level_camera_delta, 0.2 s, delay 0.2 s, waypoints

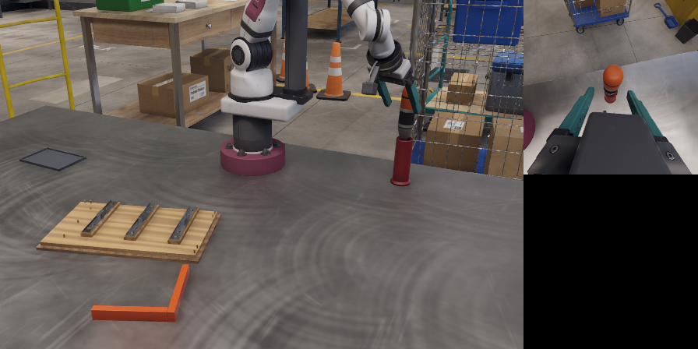R 311 357 1166, 40 78 47, 73 3 -68, 62. Camera 1318, 0 41 91, 100 1 0

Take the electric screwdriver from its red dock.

R515530520497501497500
